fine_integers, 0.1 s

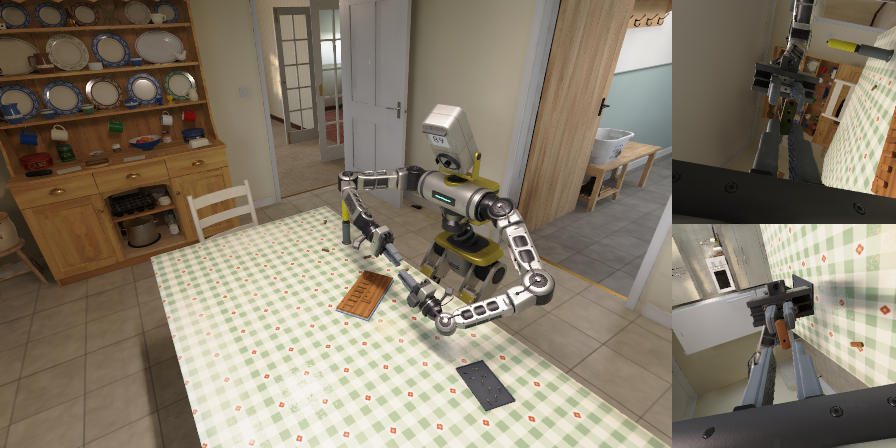R 421 96 222, -1 94 -34, 0 -34 -94, 19. L 443 147 203, 0 -94 33, -1 -33 -94, 11. Base. Camera 1138 885 936, -46 -76 -47, -84 54 -5
42110,9552,22242,-19210,-94,33,1926,44329,14709,20260,128,-18192,25573,1082,0,0,0

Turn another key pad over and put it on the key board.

42108,9558,22236,-19211,-99,29,1927,44503,14268,20411,147,-17974,25733,0,-6,1,-1
